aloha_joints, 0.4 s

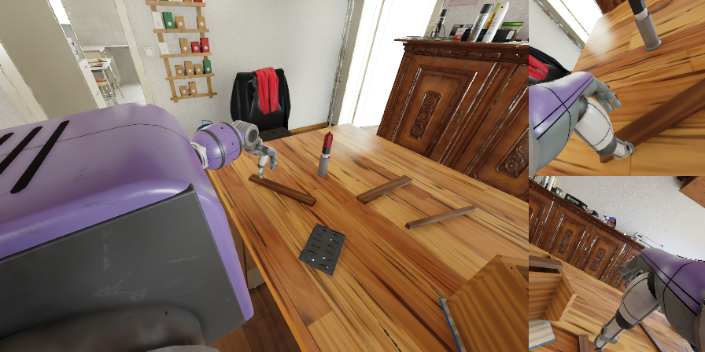R joints 29 73 15 122 55 -49 35, 539 -350 302, 51 13 -85, 86 0 52, 96, tips 15 -12 123, 21 106 124, 4 106 125, -13 107 122. L joints 35 68 4 62 65 -51 1, 456 675 65, 0 0 -100, -88 -48 0, 60, tips 15 -9 124, 24 -84 126, 6 -84 125, -10 -40 66. Torso joints 391. Base. Head 63 36. Camera 139 78 527, 37 72 -58, 89 -46 0
[0.605, 1.188, 0.074, 1.083, 1.139, -0.898, 0.024, 0.62, 0.015, -0.009, 0.124, 0.024, -0.084, 0.126, 0.006, -0.084, 0.125, -0.010, -0.040, 0.066, 0.513, 1.271, 0.268, 2.137, 0.953, -0.853, 0.609, 1.00, 0.015, -0.012, 0.123, 0.021, 0.106, 0.124, 0.004, 0.106, 0.125, -0.013, 0.107, 0.122, 0.391, 0.000, 0.000, 0.000, 1.097, 0.622]

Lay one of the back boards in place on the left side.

[0.609, 1.166, 0.066, 1.057, 1.136, -0.874, 0.002, 0.63, 0.015, -0.009, 0.124, 0.024, -0.085, 0.126, 0.006, -0.085, 0.125, -0.010, -0.040, 0.066, 0.513, 1.271, 0.268, 2.137, 0.953, -0.853, 0.609, 1.00, 0.015, -0.012, 0.123, 0.021, 0.106, 0.124, 0.004, 0.106, 0.125, -0.013, 0.107, 0.122, 0.391, 0.000, 0.000, 0.000, 1.096, 0.623]
